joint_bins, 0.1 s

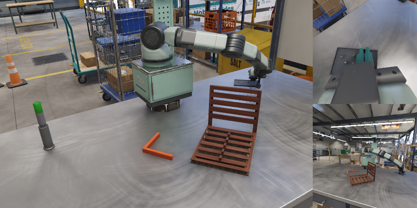R joints -43 95 57 65 -11 36 -94, 50 607 29, -68 40 -61, 50 86 0, 6. Camera 1164 -625 656, -80 40 -44, 47 88 -6

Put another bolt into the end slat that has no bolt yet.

130 121 125 130 129 131 135 9
